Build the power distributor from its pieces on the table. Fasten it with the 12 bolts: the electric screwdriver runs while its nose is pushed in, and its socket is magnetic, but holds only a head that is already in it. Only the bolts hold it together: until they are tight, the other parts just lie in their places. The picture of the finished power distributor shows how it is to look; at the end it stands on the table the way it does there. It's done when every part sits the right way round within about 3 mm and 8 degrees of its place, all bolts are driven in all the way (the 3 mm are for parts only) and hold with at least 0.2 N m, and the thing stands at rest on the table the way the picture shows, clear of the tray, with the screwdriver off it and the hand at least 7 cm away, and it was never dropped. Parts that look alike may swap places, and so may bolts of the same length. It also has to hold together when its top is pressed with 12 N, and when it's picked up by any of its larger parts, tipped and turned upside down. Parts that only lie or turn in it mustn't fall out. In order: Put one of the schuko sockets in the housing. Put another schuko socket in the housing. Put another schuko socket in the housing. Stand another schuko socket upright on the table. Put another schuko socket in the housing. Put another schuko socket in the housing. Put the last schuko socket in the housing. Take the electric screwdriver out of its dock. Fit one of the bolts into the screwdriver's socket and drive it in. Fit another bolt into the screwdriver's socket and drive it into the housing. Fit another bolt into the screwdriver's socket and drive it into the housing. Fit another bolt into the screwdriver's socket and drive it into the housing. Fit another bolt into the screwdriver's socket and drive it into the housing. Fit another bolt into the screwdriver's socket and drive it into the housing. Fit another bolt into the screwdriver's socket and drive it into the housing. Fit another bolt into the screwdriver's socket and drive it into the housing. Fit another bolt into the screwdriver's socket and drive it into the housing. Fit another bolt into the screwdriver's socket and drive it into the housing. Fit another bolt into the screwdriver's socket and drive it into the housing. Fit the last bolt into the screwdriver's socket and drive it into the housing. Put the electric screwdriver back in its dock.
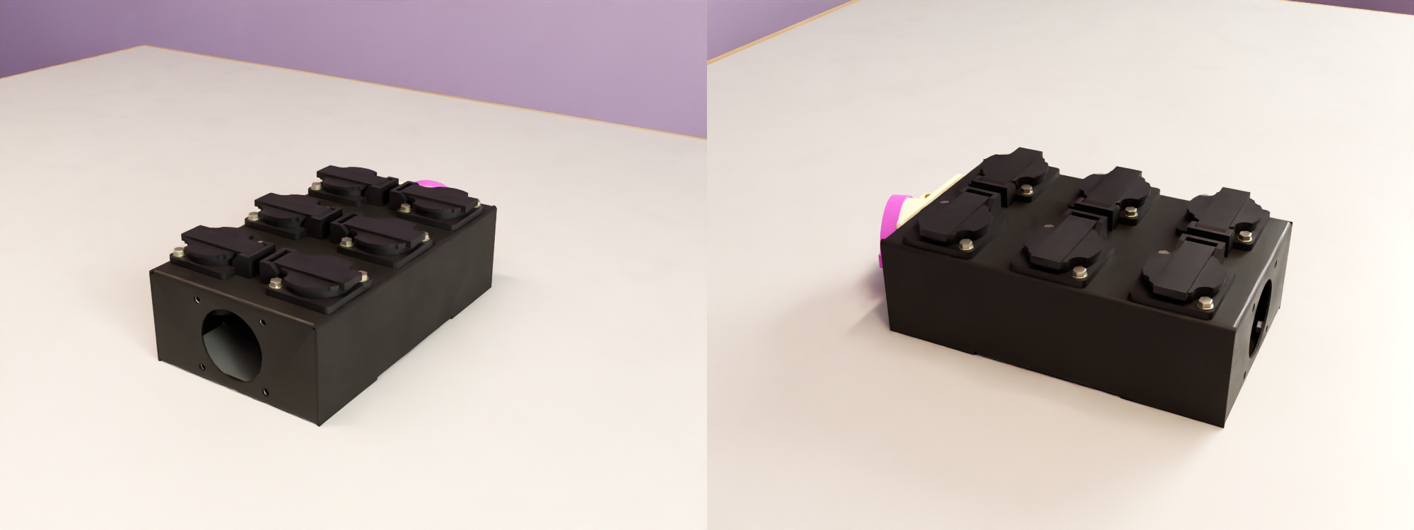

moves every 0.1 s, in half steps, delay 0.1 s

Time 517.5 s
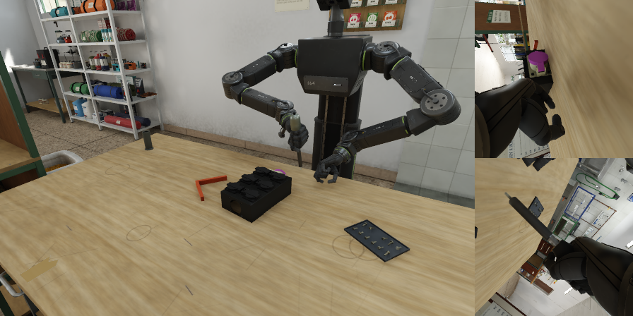C525 R537593463448527419585510449000t531555585i516528563m505526563r493522560l483522559e494558567 L578638474491570429599502489006t514474590i515447592m505464562r492466555l482467550e659567468

R369492495491522512500 L522496429530418507500
R369494495492524513500 L524496428528420511500
R368496496492524513500 L525496427527420513500
R368496496492524513500 L525494427526420515500e493496498
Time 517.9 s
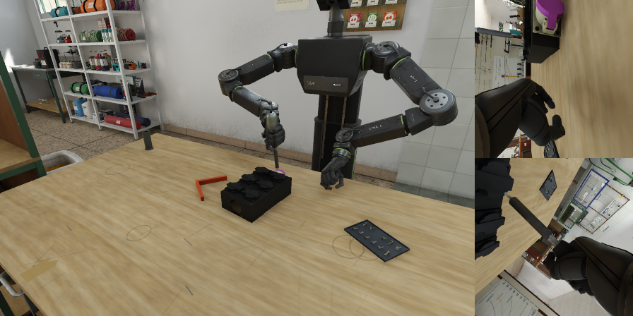C525 R512591462435518426576513436000t531555585i516528563m505526563r493522560l483522559e491558573 L584638461520583447591504541006t514474590i515447592m505464562r492466555l482467550e659568469

R368498496492524513500l499511479 L525494427526420515500
R378500496494522512500t498504498e497504510 L525494427525420517500
R400498497496518511500 L527496425522420519500
R432498498498512507500 L528496427517420522500
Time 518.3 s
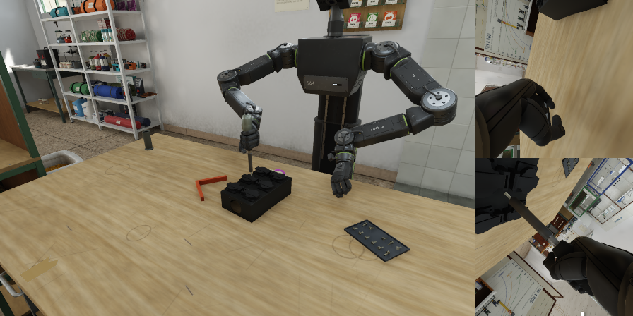C525 R490591461425510434566515427000t531555586i516528563m505526563r493522560l483522559e490559576 L588638449531591473562502579006t514474590i515447592m505464562r492466555l482467550e658567468

R464496502 L529496429510420527500
L532496429505422531500e497502502
L534496428504422532500
R501498502 L535496427503422530500e493496498
